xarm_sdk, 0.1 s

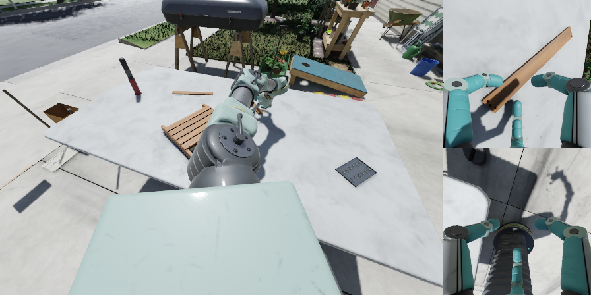R 649 -111 891, 0 0 -100, -59 -81 0, 66, tips 0 -41 143, 36 21 143, -35 21 143. L 323 861 786, -15 55 -82, -21 79 57, 52, tips 0 34 135, 30 -17 135, -29 -17 135. Base. Head 85 50. Camera 33 80 1345, 5 63 -77, 100 -9 0
right.set_servo_cartesian([648.8, -111.1, 890.6, 179.9, 0.2, -35.8])
right.set_gripper_position(396)
right.move_thumb(0.0, -41.1, 143.3)
right.move_index(35.6, 20.7, 142.8)
right.move_middle(-35.5, 20.8, 142.9)
left.set_servo_cartesian([323.1, 860.7, 786.2, 145.2, -0.4, -164.9])
left.set_gripper_position(310)
left.move_thumb(0.0, 33.7, 134.9)
left.move_index(29.5, -17.0, 134.5)
left.move_middle(-29.5, -17.0, 134.7)
base.move(0.0, 0.0, 0.0)
head.move(85.1, 50.5)

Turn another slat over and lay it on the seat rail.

right.set_servo_cartesian([648.6, -111.1, 890.8, 179.9, 0.1, -35.8])
right.set_gripper_position(393)
right.move_thumb(0.0, -41.1, 143.4)
right.move_index(35.5, 20.8, 142.9)
right.move_middle(-35.3, 20.8, 143.0)
left.set_servo_cartesian([323.4, 860.3, 782.5, 145.1, -0.4, -165.0])
left.set_gripper_position(312)
left.move_thumb(0.0, 33.8, 134.9)
left.move_index(29.6, -17.1, 134.4)
left.move_middle(-29.6, -17.1, 134.6)
base.move(0.1, -0.1, 0.0)
